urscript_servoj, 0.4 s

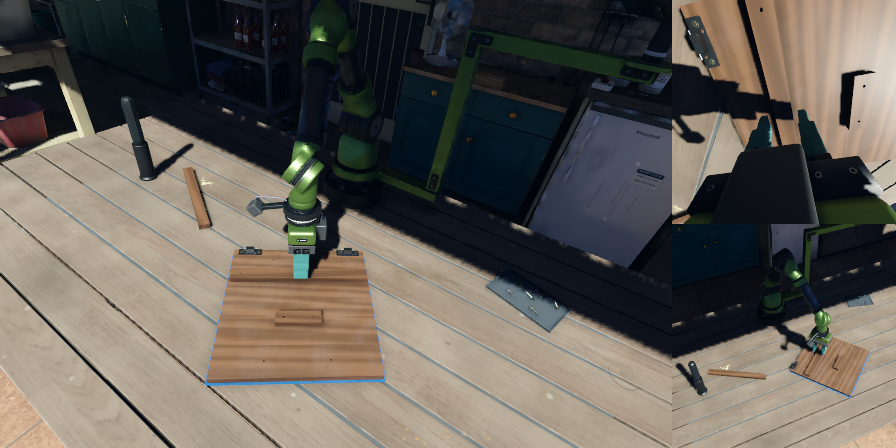R joints 3 26 21 114 -27 49 -114, 365 100 53, 0 0 -100, 78 62 0, 38. Camera 792 431 593, -67 -40 -62, -57 82 8
servoj([0.0469, 0.4557, 0.3747, 1.9955, -0.4704, 0.8550, -1.9959])
rq_move(151)

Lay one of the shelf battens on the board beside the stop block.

servoj([0.0334, 0.5094, 0.3553, 2.0101, -0.4812, 0.7753, -1.9497])
